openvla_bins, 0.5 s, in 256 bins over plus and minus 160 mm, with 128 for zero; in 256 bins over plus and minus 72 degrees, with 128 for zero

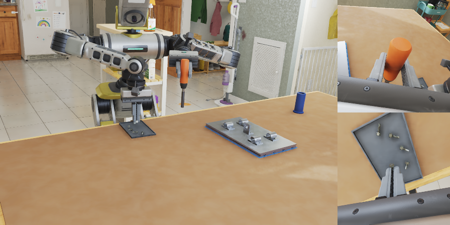R -126 23 1367, -3 94 33, -96 6 -27, 3. L 58 -141 1303, 1 68 -73, -100 -3 -4, 30. Base. Camera 1285, 4 -94 -34

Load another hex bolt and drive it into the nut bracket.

147 109 120 126 111 92 0 129 128 128 129 106 120 46 128 128 128
